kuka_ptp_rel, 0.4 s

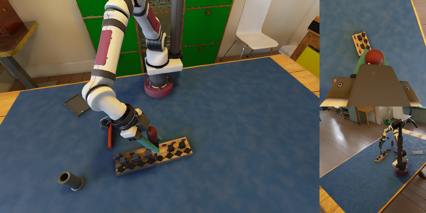R joints 26 35 92 15 73 -136, 436 -79 165, 17 48 -86, 94 -34 0, 30. Camera 654 -95 614, -63 9 -77, 18 98 -3

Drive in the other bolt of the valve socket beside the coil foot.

PTP_REL {A1 -0.27, A2 -0.09, A3 0.32, A4 0.26, A5 -0.38, A6 0.19}
GRIP(0.1)
